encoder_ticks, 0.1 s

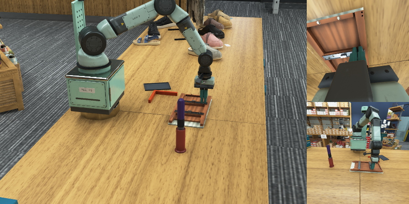R joints -29 62 -13 89 20 32 -83, 502 151 43, 0 -1 -100, 100 -2 0, 6. Camera 688 -1697 901, -21 88 -43, 97 23 -1
1720,2749,1902,3056,2273,2416,1103,6

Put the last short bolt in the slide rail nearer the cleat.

1721,2750,1902,3056,2273,2415,1102,13
